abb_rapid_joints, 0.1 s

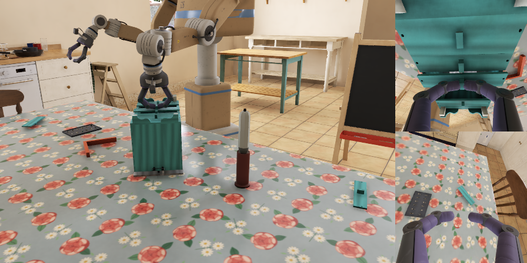R joints 28 -3 8 88 -3 -74 61, 596 -290 298, 67 4 -74, 32 -92 24, 24, tips 0 -20 130, 0 20 130. L joints 44 9 20 47 19 -107 116, 444 384 193, -17 -29 -94, 90 -43 -3, 3, tips 0 12 129, 0 -8 130. Torso joints 678. Base. Camera 867 1405 494, -47 -82 -33, -87 50 -1
T_ROB_R: MoveAbsJ [27.8,-3.3,8.2,88.0,-3.1,-73.8,60.9], vmax, fine, tool0;
T_ROB_R: g_MoveTo 23.7;
T_ROB_R: Set_thumb [0.0,-20.2,130.3];
T_ROB_R: Set_index [0.0,20.2,130.2];
T_ROB_L: MoveAbsJ [43.7,9.4,19.9,47.2,18.8,-106.9,115.9], vmax, fine, tool0;
T_ROB_L: g_MoveTo 2.8;
T_ROB_L: Set_thumb [0.0,11.6,129.4];
T_ROB_L: Set_index [0.0,-7.9,130.0];
Set_torso [677.8];
Set_base [0.0,0.0,0.0];

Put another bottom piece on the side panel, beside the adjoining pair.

T_ROB_R: MoveAbsJ [27.8,-3.3,8.1,88.0,-3.0,-73.7,60.9], vmax, fine, tool0;
T_ROB_R: g_MoveTo 23.9;
T_ROB_R: Set_index [0.0,20.8,130.2];
T_ROB_L: MoveAbsJ [43.2,9.2,20.3,47.8,18.9,-106.6,115.6], vmax, fine, tool0;
T_ROB_L: g_MoveTo 0.0;
T_ROB_L: Set_thumb [0.0,8.6,127.4];
T_ROB_L: Set_index [0.0,-1.0,126.8];
Set_base [0.0,-0.1,0.0];
